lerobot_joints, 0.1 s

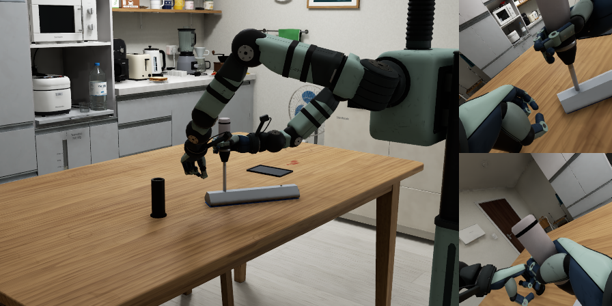R joints 83 -1 35 59 -47 14 18, 586 165 954, -8 100 -3, 100 8 -1, 0, tips 13 43 99, 18 45 104, 4 34 99, -9 39 99. L joints 113 25 4 83 -22 -7 -27, 589 232 864, -9 -30 -95, -96 27 0, 3, tips 15 -28 90, 16 -51 91, 5 -37 62, -8 -34 55. Torso joints 746. Base. Camera -524 1474 1326, 61 -76 -23, -78 -63 1
{"right_j1.pos": 82.6, "right_j2.pos": -1.1, "right_j3.pos": 35.1, "right_j4.pos": 59.2, "right_j5.pos": -46.7, "right_j6.pos": 14.3, "right_j7.pos": 17.8, "right_grip.pos": 0, "right_thumb_x.pos": 13.4, "right_thumb_y.pos": 42.7, "right_thumb_z.pos": 99.1, "right_index_x.pos": 17.5, "right_index_y.pos": 45.2, "right_index_z.pos": 103.9, "right_middle_x.pos": 4.2, "right_middle_y.pos": 33.8, "right_middle_z.pos": 99.3, "right_ring_x.pos": -9.2, "right_ring_y.pos": 39.2, "right_ring_z.pos": 99.4, "left_j1.pos": 113.2, "left_j2.pos": 25.1, "left_j3.pos": 4.0, "left_j4.pos": 83.1, "left_j5.pos": -22.0, "left_j6.pos": -7.1, "left_j7.pos": -27.0, "left_grip.pos": 4, "left_thumb_x.pos": 14.8, "left_thumb_y.pos": -28.2, "left_thumb_z.pos": 90.2, "left_index_x.pos": 15.5, "left_index_y.pos": -50.5, "left_index_z.pos": 91.5, "left_middle_x.pos": 5.3, "left_middle_y.pos": -36.8, "left_middle_z.pos": 62.0, "left_ring_x.pos": -8.4, "left_ring_y.pos": -33.5, "left_ring_z.pos": 55.0, "t1.pos": 745.7, "forward.pos": 0.0, "left.pos": 0.0, "turn_left.pos": 0.0}

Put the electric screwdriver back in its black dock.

{"right_j1.pos": 83.8, "right_j2.pos": -0.7, "right_j3.pos": 35.2, "right_j4.pos": 60.9, "right_j5.pos": -46.8, "right_j6.pos": 15.0, "right_j7.pos": 17.5, "right_grip.pos": 0, "right_thumb_x.pos": 18.5, "right_thumb_y.pos": 66.7, "right_thumb_z.pos": 84.0, "right_index_x.pos": 16.3, "right_index_y.pos": 21.2, "right_index_z.pos": 89.9, "right_middle_x.pos": 4.2, "right_middle_y.pos": 34.8, "right_middle_z.pos": 100.3, "right_ring_x.pos": -9.0, "right_ring_y.pos": 37.4, "right_ring_z.pos": 98.7, "left_j1.pos": 113.5, "left_j2.pos": 25.2, "left_j3.pos": 3.9, "left_j4.pos": 83.5, "left_j5.pos": -22.0, "left_j6.pos": -6.8, "left_j7.pos": -27.2, "left_grip.pos": 3, "left_thumb_x.pos": 14.9, "left_thumb_y.pos": -28.2, "left_thumb_z.pos": 90.1, "left_index_x.pos": 15.5, "left_index_y.pos": -50.6, "left_index_z.pos": 91.5, "left_middle_x.pos": 5.2, "left_middle_y.pos": -36.9, "left_middle_z.pos": 61.3, "left_ring_x.pos": -8.4, "left_ring_y.pos": -34.0, "left_ring_z.pos": 54.4, "t1.pos": 745.9, "forward.pos": 0.0, "left.pos": -0.2, "turn_left.pos": 0.0}
